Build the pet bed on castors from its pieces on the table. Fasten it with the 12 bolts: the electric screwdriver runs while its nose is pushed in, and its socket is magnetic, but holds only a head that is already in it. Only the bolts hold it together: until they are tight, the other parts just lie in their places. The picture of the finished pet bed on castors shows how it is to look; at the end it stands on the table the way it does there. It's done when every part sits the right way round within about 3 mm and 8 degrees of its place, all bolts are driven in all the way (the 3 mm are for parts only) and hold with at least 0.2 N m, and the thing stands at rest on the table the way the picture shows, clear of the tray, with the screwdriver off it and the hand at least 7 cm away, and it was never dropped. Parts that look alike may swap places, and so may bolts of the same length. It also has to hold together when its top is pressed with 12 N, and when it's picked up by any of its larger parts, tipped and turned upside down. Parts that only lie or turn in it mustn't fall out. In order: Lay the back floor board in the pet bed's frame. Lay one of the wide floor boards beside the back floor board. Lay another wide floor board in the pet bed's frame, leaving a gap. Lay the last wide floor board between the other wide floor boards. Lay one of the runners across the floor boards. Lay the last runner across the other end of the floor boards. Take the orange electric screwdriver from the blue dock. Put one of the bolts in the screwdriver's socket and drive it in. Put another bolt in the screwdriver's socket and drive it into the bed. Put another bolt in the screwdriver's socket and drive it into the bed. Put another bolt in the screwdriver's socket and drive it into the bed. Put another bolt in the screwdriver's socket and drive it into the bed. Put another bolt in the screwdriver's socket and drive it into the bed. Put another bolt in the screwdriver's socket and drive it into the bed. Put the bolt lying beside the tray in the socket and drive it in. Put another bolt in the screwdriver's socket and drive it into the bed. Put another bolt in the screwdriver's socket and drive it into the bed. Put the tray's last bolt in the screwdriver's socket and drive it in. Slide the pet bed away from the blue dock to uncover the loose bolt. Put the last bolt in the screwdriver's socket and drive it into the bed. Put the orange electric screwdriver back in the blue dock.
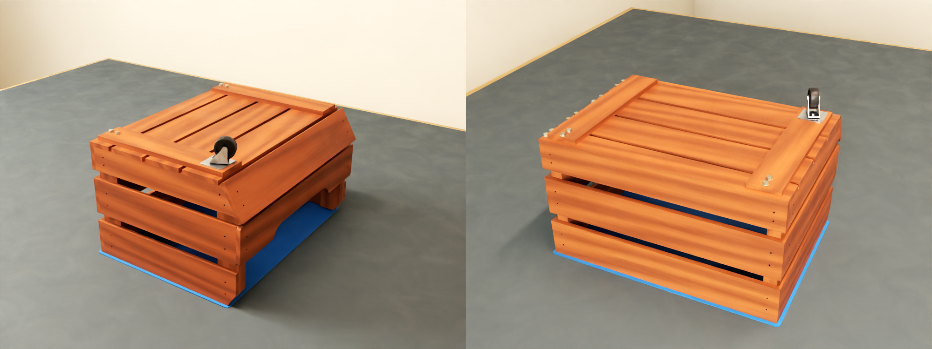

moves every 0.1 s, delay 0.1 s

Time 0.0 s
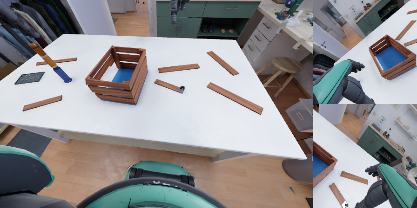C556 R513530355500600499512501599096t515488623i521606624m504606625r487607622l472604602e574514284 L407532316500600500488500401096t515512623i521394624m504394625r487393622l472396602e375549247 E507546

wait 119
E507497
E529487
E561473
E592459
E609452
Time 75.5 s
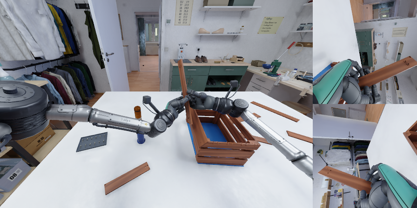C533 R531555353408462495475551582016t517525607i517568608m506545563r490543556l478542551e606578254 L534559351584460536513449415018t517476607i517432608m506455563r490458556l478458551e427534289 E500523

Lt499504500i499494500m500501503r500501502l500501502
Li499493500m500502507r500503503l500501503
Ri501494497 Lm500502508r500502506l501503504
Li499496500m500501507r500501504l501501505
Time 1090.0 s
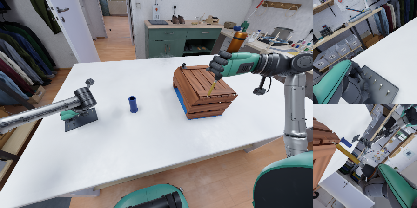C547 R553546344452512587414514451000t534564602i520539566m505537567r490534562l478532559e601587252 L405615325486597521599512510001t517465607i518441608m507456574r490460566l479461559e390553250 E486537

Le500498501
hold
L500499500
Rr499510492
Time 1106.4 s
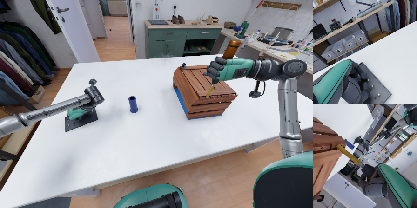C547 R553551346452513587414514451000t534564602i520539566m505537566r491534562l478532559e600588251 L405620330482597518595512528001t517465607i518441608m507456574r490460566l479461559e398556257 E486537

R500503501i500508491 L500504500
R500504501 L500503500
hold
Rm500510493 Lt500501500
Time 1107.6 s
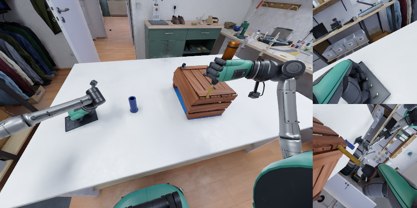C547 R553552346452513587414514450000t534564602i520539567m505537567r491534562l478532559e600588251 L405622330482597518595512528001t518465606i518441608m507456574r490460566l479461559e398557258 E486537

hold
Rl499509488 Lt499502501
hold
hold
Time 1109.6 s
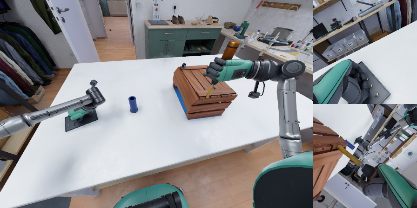C547 R553552346452513587414514451000t534564602i520539566m505537566r491534562l478532559e600588251 L405622330482597518595512528000t518462606i519446608m507456574r490460566l479461559e398557258 E486537

Lt500497500
L500501501t500500499
Lt500498498i501503498m500500498r500500498l500500498
Li501504497m500500497r500500497
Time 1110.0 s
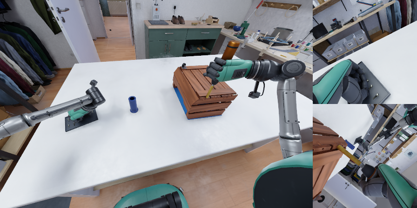C547 R553552346452513587414514451000t534564602i520539566m505537566r491534562l478532559e600588251 L405622330482597518595513528000t518461606i519448608m507456574r490460566l479461559e398557258 E486537

L501501500t501497498i501505497m500500497l501500497
Rm500510493 Lm500500497r500500497
Lm500500497r500500497l501499498
Lm500500497l500500498
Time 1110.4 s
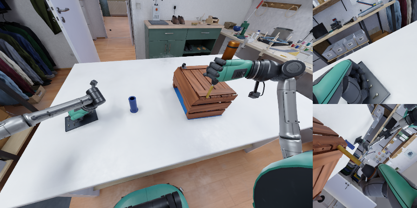C547 R553552346452513587414514451000t534564602i520539566m505537566r491534562l478532559e600588251 L405622330482597518595513528000t518461606i519448608m507456571r490460562l479461556e398557258 E486537

Lm500500497r500500497l500500498
Li501504498m500500497l500500498
Lm500500497r500499498l500499498
Lm500500497
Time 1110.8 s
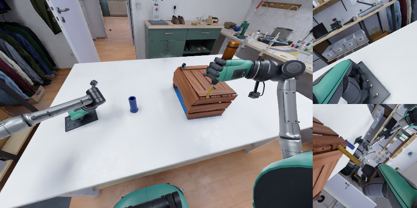C547 R553552346452513587414514451000t534564602i520539566m505537567r491534562l478532559e600588251 L405622330482597518595513528000t518461606i520449608m507456566r491460559l479460553e398557258 E486537

Ll500499499
Lr499499499
hold
Lr499499499
Rl499509488
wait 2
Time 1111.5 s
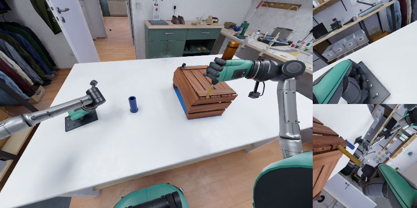C547 R553552346452513587414514451000t534564602i520539566m505537567r491534562l478532559e600588251 L405622330482597518595512528000t518461606i520449608m507456564r490458557l478459552e398557258 E486537

hold
Rl500509488 Le520565476
hold
hold
hold
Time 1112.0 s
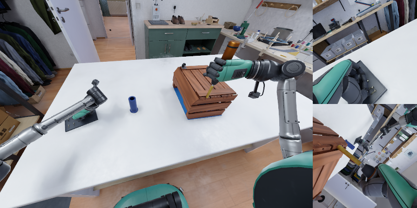C547 R553552346452514587414514451000t534564602i520539566m505537567r491534562l478532559e600588251 L405622330483597518595512528000t518461606i520449608m507456564r490458557l478459552e403573252 E486537

L499500501
Ri500508491
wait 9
Rl500509487
Ri501507490
hold
hold
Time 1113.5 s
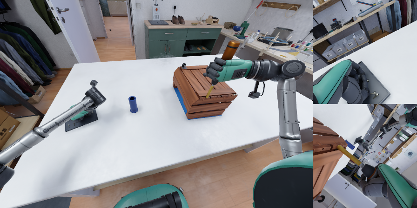C547 R553552346452513587414514451000t534564602i520539566m505537566r491534562l478532559e600588251 L405622330482597518595513528000t518461606i520449608m507456564r490458557l478459552e403573252 E486537

hold
hold
hold
hold
hold
Ri501508491
Rl500510488
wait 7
L500498500
L500493500
L501488501500501499500
R500503500 L505482504500504497500
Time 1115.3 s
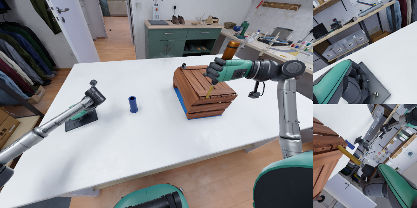C547 R553552346452514587414514451000t534564602i520539566m506537566r491534562l478532559e600588251 L405620330482597518595512528000t518461606i520449608m507456564r490458557l478459552e402573252 E486537

R500502500 L509477507499507494500
R500499500 L516472513498512490500
R501497499 L521471517497517487500
R501497498 L524471519497519485500
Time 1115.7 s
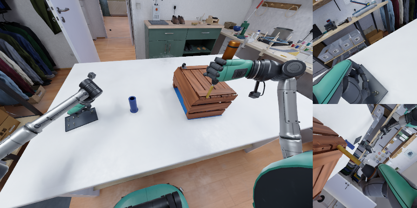C547 R553551346452513587414514451000t534564602i520539566m506537566r491534562l478532559e600588251 L410610334495598518599502514000t518461606i520449608m507456564r490458557l478459552e401569253 E486537

R501496498 L525471519498520484500
R500494498 L524470518498520485500e499486508
R500491498 L522469517499521485500
R497487499 L519467514502521487500
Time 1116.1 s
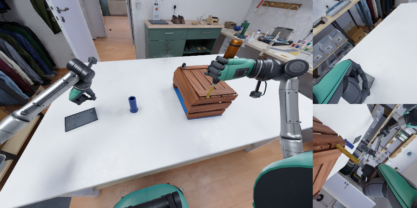C547 R553550345452512587414514451000t534564602i520539566m506537566r491534562l478532559e600588251 L421598341521597512597481486000t518461606i520449608m507456564r490458557l478459552e401563256 E486537

R493484500r498510493 L517467511504522488500
R483479502500501500500 L515466510506522489500
R473476503500502500500i500508491l499509489 L513465509507522489500
R464474504 L513465509508522489500
